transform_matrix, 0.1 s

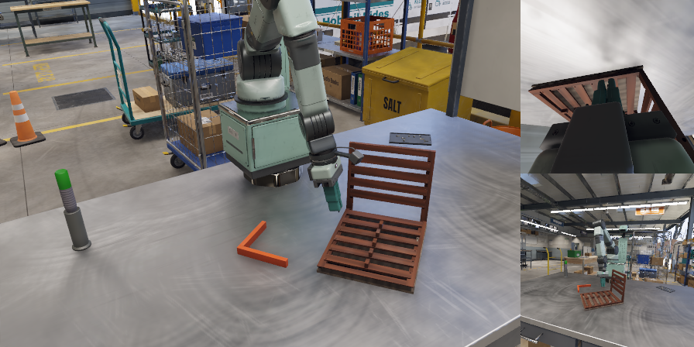R 364 -20 66, 19 13 -97, -61 79 -1, 6. Camera 1164 -625 656, -80 40 -44, 47 88 -6
matrix: -0.770 -0.610 0.188 0.364 -0.595 0.792 0.134 -0.020 -0.231 -0.009 -0.973 0.066; gripper: 0.006

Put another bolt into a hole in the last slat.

matrix: -0.757 -0.618 0.210 0.367 -0.596 0.786 0.164 -0.016 -0.267 -0.001 -0.964 0.051; gripper: 0.004
